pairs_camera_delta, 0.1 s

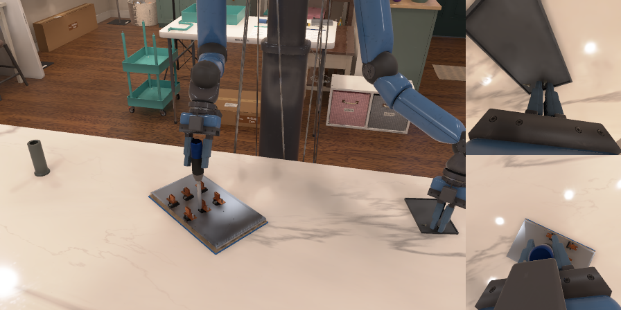R -93 19 1055, -11 99 1, -97 -11 21, 35. L 542 186 1096, -21 94 27, 76 33 -56, 10. Camera 747, 0 -85 -52

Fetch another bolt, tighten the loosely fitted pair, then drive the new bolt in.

R: position x=+1 y=+0 z=-1 rotation rx=-0.1 ry=-0.1 rz=+0.2 grip=-35 | L: position x=+0 y=+1 z=+1 rotation rx=+0.2 ry=+0.0 rz=+0.0 grip=+1
